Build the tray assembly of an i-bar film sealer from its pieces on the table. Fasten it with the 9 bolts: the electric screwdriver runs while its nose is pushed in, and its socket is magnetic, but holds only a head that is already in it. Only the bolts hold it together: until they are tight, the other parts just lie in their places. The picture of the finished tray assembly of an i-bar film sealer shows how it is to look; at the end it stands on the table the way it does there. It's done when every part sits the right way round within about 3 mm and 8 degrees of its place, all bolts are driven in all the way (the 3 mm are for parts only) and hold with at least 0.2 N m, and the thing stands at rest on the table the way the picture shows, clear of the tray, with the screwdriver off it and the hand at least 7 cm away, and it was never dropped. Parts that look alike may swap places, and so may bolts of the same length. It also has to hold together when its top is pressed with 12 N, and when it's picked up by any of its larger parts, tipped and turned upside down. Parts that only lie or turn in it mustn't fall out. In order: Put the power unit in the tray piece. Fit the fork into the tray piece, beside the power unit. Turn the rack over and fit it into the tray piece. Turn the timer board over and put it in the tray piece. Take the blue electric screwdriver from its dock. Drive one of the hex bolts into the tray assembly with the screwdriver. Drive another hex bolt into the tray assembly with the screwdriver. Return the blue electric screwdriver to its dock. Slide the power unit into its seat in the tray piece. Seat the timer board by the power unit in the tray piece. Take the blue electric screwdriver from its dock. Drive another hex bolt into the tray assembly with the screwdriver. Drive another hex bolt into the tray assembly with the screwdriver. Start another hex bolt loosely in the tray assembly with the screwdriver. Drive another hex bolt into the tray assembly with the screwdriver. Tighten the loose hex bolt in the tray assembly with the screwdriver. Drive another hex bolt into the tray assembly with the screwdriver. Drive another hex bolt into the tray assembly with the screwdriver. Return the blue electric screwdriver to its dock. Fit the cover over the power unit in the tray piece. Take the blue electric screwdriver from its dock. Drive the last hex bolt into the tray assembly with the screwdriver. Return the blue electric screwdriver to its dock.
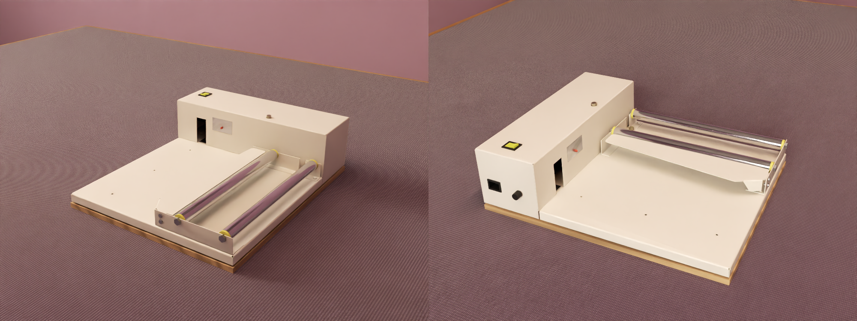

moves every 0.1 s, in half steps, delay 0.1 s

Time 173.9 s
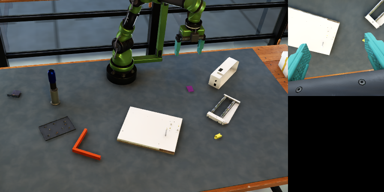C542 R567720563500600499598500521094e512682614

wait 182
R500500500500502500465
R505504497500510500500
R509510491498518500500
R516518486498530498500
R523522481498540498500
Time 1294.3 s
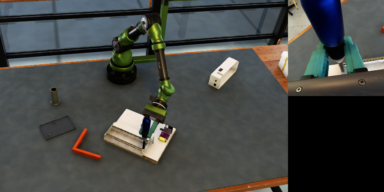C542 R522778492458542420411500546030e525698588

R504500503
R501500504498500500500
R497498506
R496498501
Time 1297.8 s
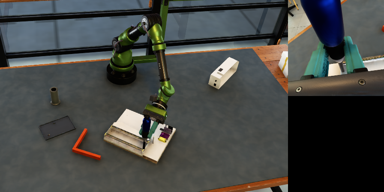C542 R522779492459542419411500546030e526698588

R500500498
R504500501
R502500502500500500500
R497502504
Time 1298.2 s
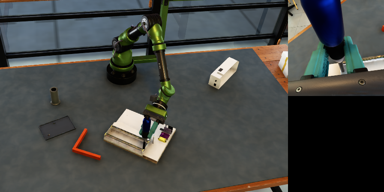C542 R523779492458542419411500546030e526699588

R496502501
R496502497
R500502498
R504502501
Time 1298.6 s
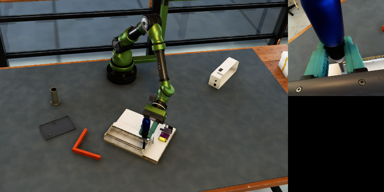C542 R522779492459542419411500546030e526698588

R504502503
R499504504
R500504502
hold
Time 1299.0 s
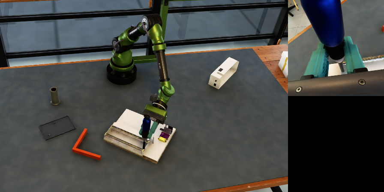C542 R522779492458541419411500546030e526698588

hold
R500504500
hold
hold
R500504502
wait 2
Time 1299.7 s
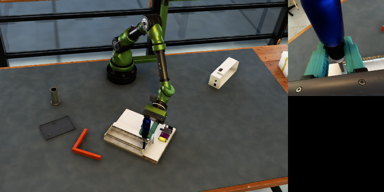C542 R522779492458542419411500546030e526698588

hold
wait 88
R500506500
R500508500
hold
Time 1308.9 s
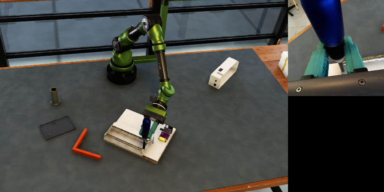C542 R522779492458542419411500546030e526699588

R500506502
hold
hold
hold
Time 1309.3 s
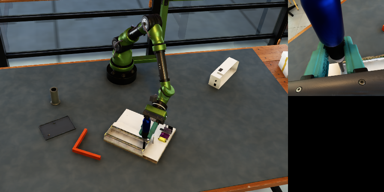C542 R522780492458541419411500546030e526699588

hold
R500508502
hold
hold
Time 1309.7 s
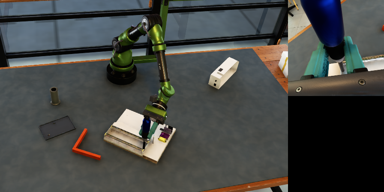C542 R522780493458541419411500546030e526699588

R500506500
hold
hold
hold
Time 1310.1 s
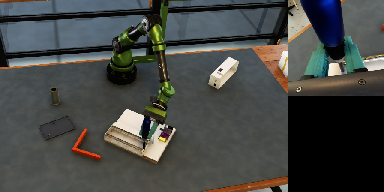C542 R522780492458542419411500546030e526699588

hold
hold
hold
hold
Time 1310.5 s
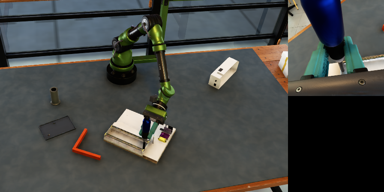C542 R522780492458542419411500546030e526699587

hold
hold
hold
hold
